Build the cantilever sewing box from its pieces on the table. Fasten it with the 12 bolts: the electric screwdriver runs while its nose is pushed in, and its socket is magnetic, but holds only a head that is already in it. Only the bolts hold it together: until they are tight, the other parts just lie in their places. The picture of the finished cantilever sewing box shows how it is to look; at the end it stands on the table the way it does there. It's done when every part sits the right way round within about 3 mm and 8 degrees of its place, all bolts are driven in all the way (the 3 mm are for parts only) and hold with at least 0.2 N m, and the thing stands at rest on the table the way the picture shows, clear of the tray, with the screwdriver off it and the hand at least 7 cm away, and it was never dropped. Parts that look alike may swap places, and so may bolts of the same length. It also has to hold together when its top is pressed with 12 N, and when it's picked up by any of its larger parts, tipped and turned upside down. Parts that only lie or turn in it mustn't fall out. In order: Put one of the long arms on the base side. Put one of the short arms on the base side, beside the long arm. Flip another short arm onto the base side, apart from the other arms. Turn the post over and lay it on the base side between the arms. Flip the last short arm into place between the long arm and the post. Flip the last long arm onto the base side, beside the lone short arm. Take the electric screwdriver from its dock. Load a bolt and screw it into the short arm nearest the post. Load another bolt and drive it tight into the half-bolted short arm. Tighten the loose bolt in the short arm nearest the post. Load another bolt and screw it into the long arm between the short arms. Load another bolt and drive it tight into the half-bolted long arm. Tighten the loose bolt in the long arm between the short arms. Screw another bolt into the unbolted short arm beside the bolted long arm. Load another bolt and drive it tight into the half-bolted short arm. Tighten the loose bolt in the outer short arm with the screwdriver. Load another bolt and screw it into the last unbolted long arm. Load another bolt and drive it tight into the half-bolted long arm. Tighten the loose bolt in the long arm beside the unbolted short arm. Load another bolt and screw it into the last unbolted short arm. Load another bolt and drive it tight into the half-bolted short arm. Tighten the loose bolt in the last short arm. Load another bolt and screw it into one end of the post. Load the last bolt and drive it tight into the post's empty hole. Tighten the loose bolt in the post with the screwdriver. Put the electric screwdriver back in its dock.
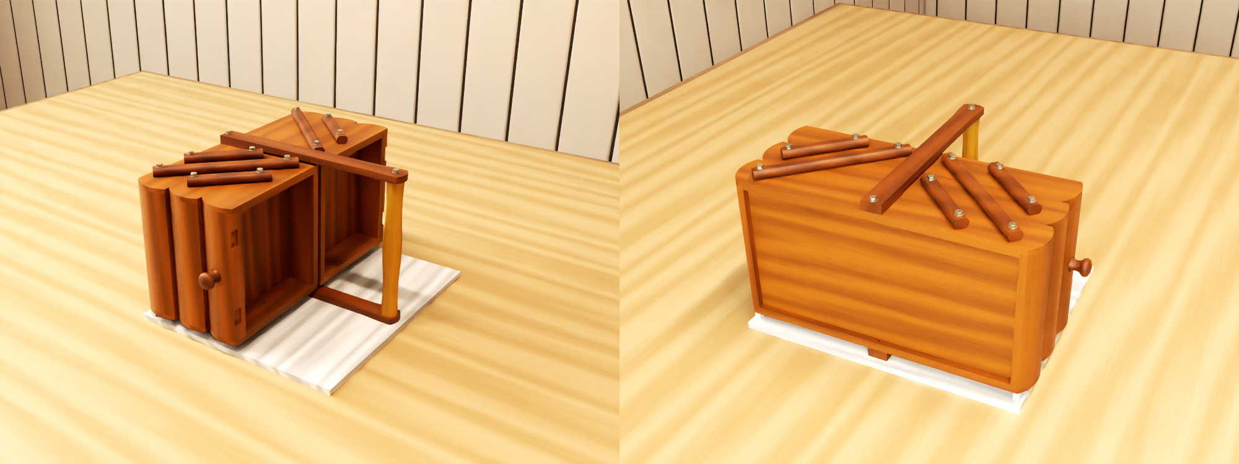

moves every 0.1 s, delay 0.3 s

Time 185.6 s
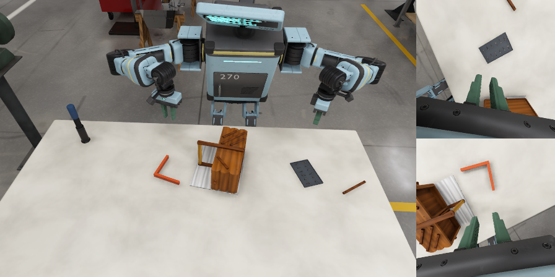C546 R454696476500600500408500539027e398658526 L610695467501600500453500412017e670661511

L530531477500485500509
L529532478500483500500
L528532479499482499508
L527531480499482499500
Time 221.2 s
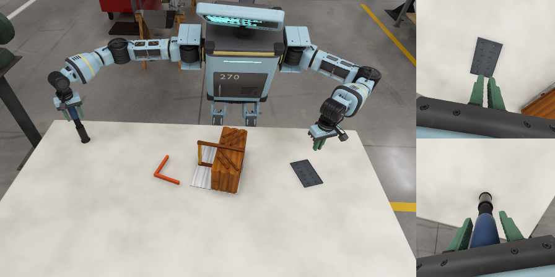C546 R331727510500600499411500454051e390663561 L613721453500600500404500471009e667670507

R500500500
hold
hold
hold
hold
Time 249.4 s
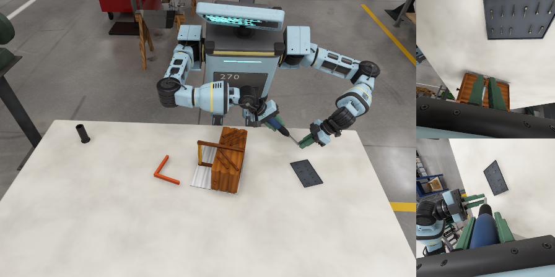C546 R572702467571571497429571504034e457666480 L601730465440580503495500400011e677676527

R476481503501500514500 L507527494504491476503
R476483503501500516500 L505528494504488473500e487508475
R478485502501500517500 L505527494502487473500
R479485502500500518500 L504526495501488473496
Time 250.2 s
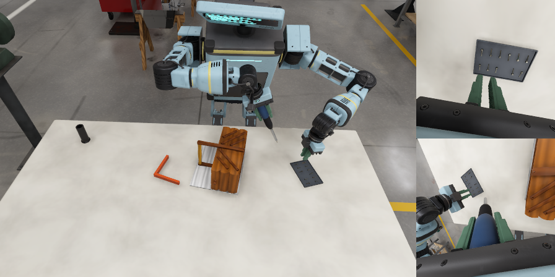C546 R555690469541591498409541504034e456647482 L607748462491600501521503402010e670681515

R477484504500500517500
R477485503501500515500
R479488503501500512500
R481492502500500508500
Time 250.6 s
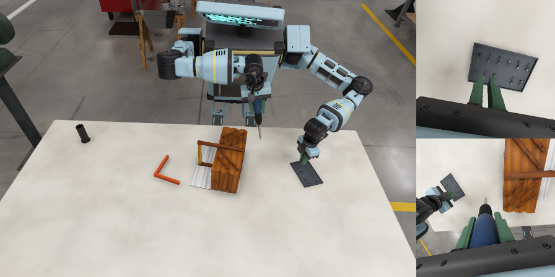C546 R546684471517599499402517505034e460637483 L608754461500600500526500403010e665685510

R485497502500500505500e495493504
R491504502 Le501498500
R496506501
L500499499499500500500
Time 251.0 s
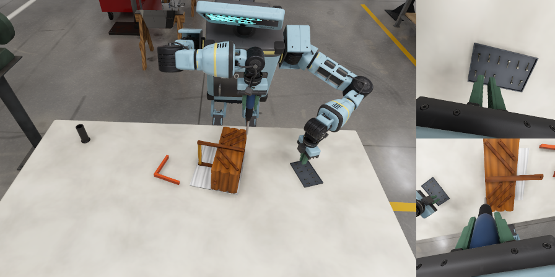C546 R537680472501600499400501505034e461631485 L608754461500600500525500403010e666685511

hold
hold
hold
hold
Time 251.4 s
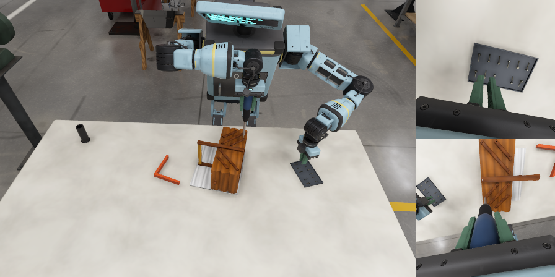C546 R535682472500600500400500505034e459630486 L608754461500600500525500403010e666684510

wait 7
R500500501
R501502502
R501502502
R501502502
R500501502
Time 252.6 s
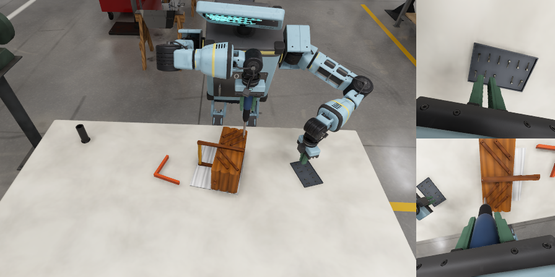C546 R536682472500600500400500505034e459630486 L608754461500600500525500403010e666684511

hold
hold
hold
hold
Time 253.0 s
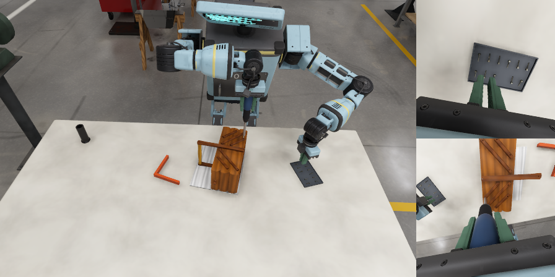C546 R536683473500600500400500505034e460631486 L608754461500600500525500403010e666685511

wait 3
R500500500
R500501500
R500502500
hold
R500500500
R500500500
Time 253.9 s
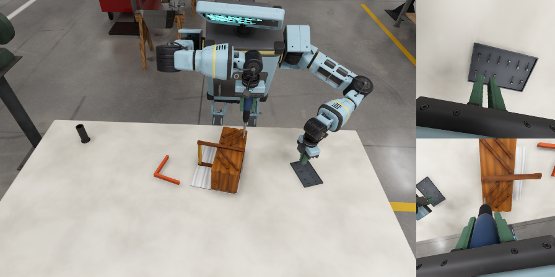C546 R536684473500600500400500505034e460631486 L608754461500600500525500403010e666684511

R500501500
R500501500
R500501500
hold
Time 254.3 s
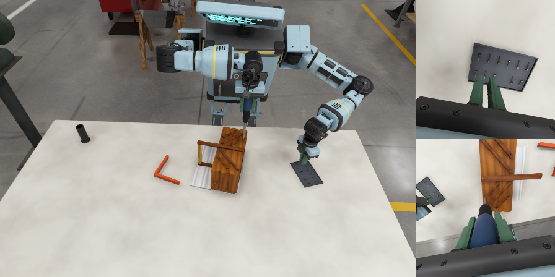C546 R536684473500600500400500505034e459631485 L608754461500600500525500403010e666684511

R500501500
R500501500
R500502501
hold
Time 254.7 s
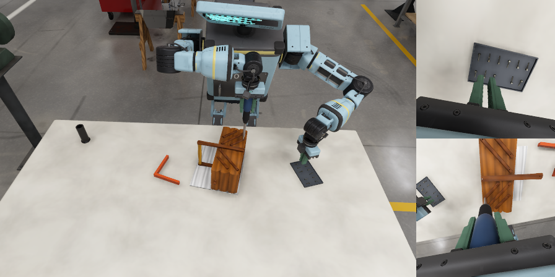C546 R536685473500600500400500505034e459632485 L608754461500600500525500403010e666685511

R500501500
hold
R500501500
hold
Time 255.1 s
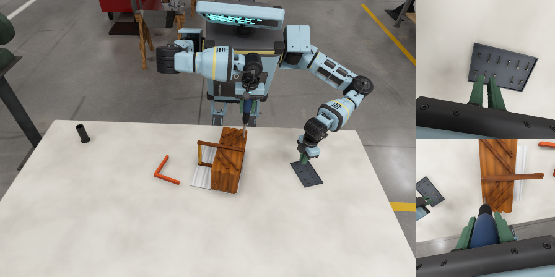C546 R536686473500600500400500505034e459632485 L608754461500600500525500403010e666685511

hold
hold
hold
hold
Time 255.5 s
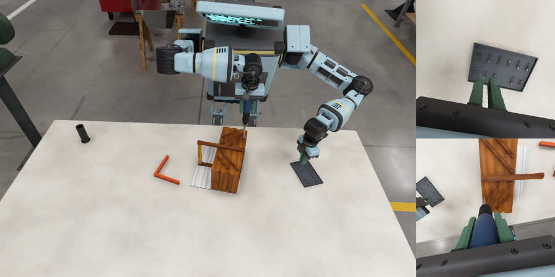C546 R536687473500600500400500505034e459632485 L608754461500600500525500403010e666685511

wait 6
R501499501
R501500501
R501500501
R501500501
R501500501
R499501500
R497500499
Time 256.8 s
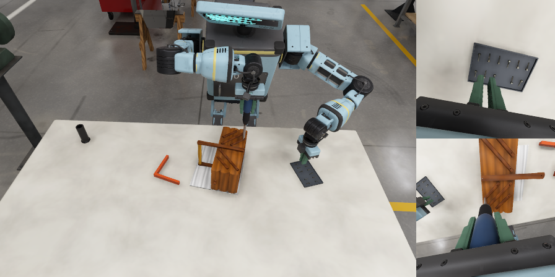C546 R536687473500600500400500505034e460632485 L608754461500600500525500403010e666684511

R497500498
hold
R501500500
R502500500
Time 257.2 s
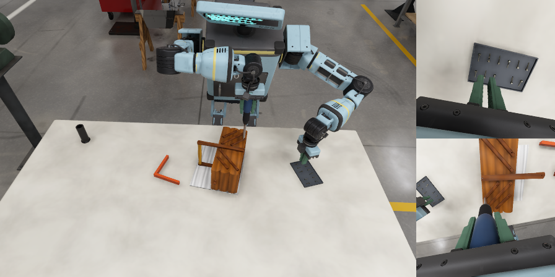C546 R536687473501600500400501505034e459633485 L608754461500600500525500403010e666684511

R503500500
hold
R500499500
R499499500
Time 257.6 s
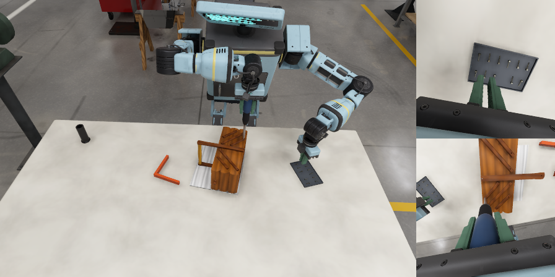C546 R536687473500600500400500505034e460633485 L608754461500600500525500403010e666684511

R499499500
hold
hold
hold
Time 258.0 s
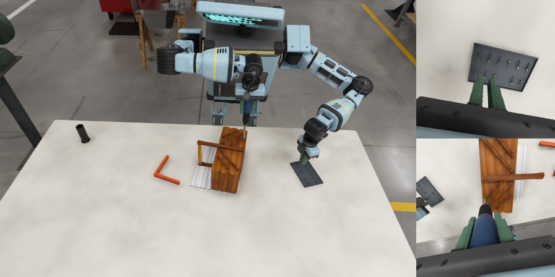C546 R536687473500600500400500505034e460633485 L608754461500600500525500403010e666685511

Re501539488
hold
R499502500
hold
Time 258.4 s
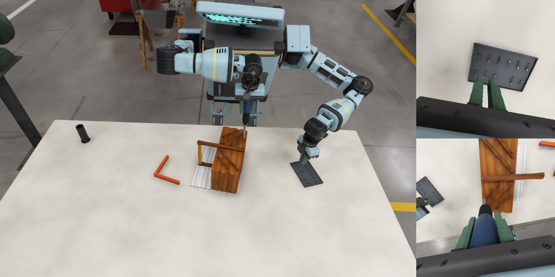C546 R536687473500600500400500505034e460633485 L608754461500600500525500403010e666684511

hold
R500501500
hold
L500500500
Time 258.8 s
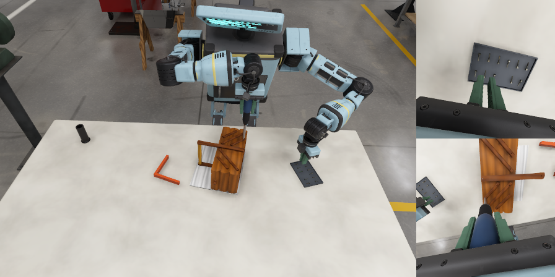C546 R536687473500600499400500505034e460643482 L608753461500600500525500403010e666686510

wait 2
R500501501
R500500502
R501500502
hold
R500499500
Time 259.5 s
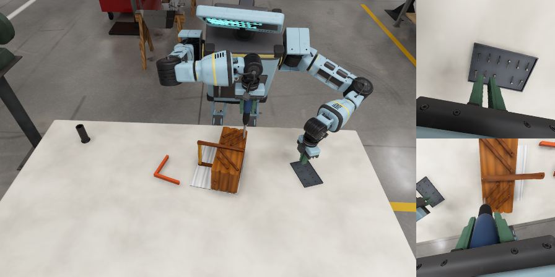C546 R536687473500600500400500505034e460642482 L608754461500600500525500403010e666686510

R499500499
R498500497
R498500497
R500499499
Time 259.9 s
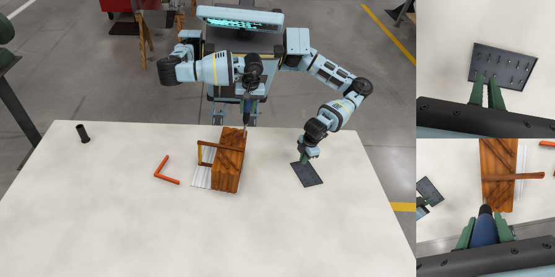C546 R536687474500600500400500505034e460642482 L608754461500600500525500403010e666686510

R502499501
R503500501
R502500501
hold
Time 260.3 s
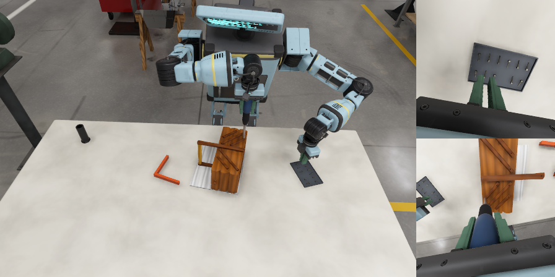C546 R536687473500600500400500505034e460643482 L608754461500600500525500403010e666686510

R499500500
hold
hold
hold
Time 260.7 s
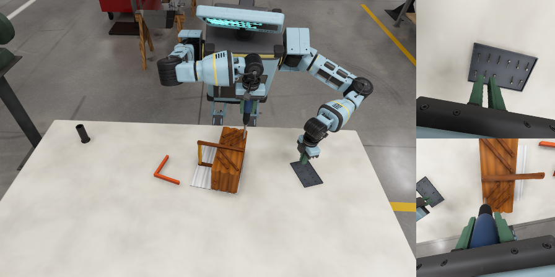C546 R536687473500600500400500505034e461642482 L608754461500600500525500403010e666686510

hold
Re504531493
hold
hold
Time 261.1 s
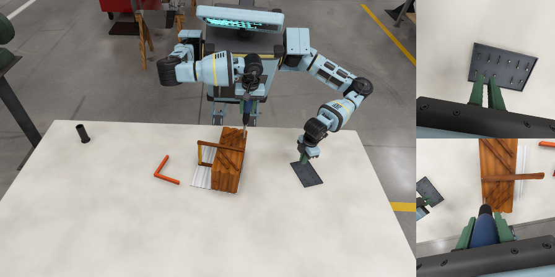C546 R536687473500600500400500505034e460643482 L608754461500600500525500403010e666686510

R500501500
hold
hold
hold
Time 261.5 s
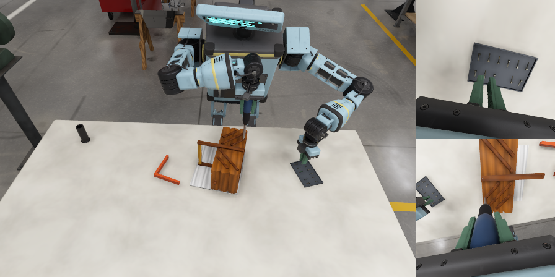C546 R536687473500600500400500505034e461650480 L608754461500600500525500403010e666686510

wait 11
L500501500
R499502500 L500507500
R499503500e497495501 L500514500
R499504500e497492502 L499516499
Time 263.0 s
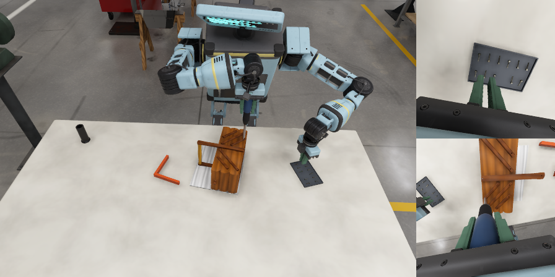C546 R536687473500600500400500505034e461650480 L608754461500600500525500403010e666686510

R500504500e498493501 L499515499
R500504500 L500512499
L501512501e498504500
L500506498
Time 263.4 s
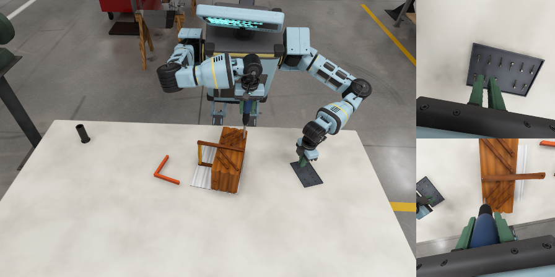C546 R536687473501600500400501505034e460649480 L608759461500600500525500403010e665688510

L500510500500501500500
R500505499 L500508501
R500503500
hold
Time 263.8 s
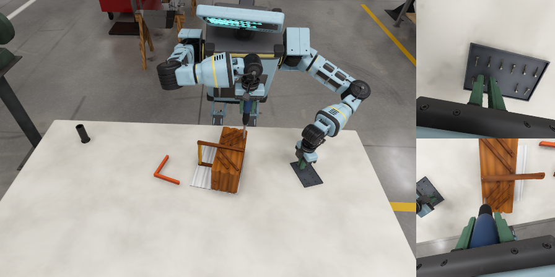C546 R536688473500600500400500505034e460646481 L608764461500600500525500403010e665690510

hold
hold
hold
R500504500
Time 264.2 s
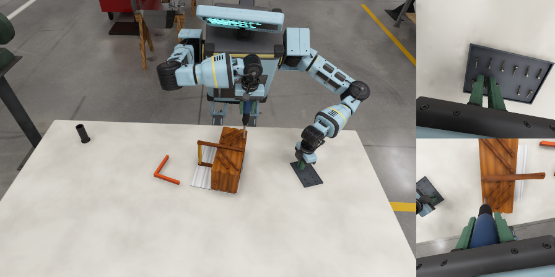C546 R536688473500600500400500505034e460647481 L608765461500600500524500403010e664691510

hold
hold
hold
hold
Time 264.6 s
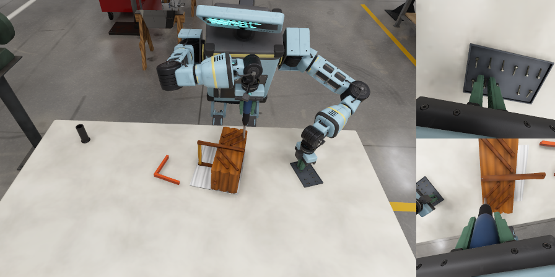C546 R536688473500600500400500505034e460647481 L608765461500600500524500403010e665691510

hold
hold
hold
hold
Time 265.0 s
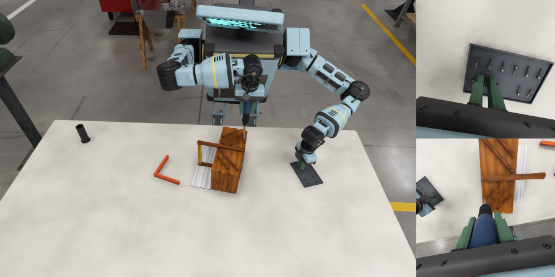C546 R536688473500600500400500505034e460647481 L608765461500600500524500403010e665691510

hold
hold
hold
hold
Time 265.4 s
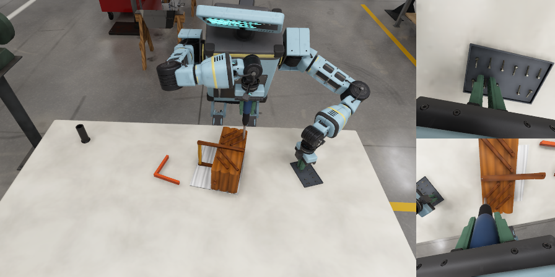C546 R536688473500600500400500505034e460647481 L608765461500600500524500403010e665691510

hold
hold
hold
hold
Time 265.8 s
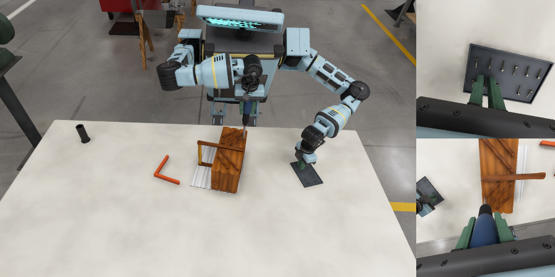C546 R536688473500600500400500505034e460647481 L608765461500600500524500403010e665691510

hold
R500500500
R500497500 L499500500
R500494500 L499501500
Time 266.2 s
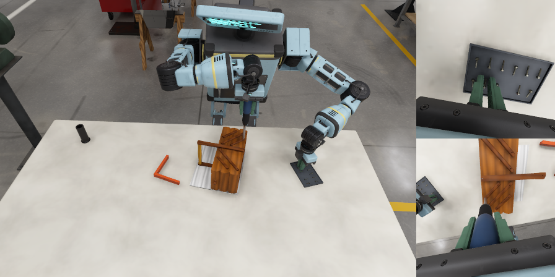C546 R536688473500600500400500505034e460647481 L608765461500600500524500403010e665691510

R500491500
R500491500 L500501500
hold
hold
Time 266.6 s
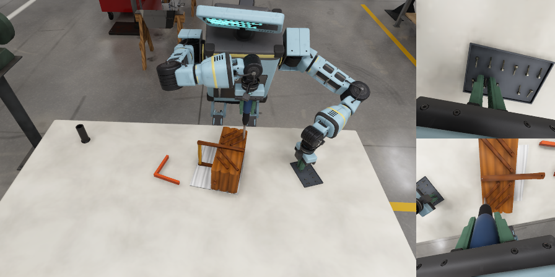C546 R536687473500600500400500505034e460647481 L607765461500600500524500403010e664691510

R500499500 L500501500500500500490
hold
hold
hold
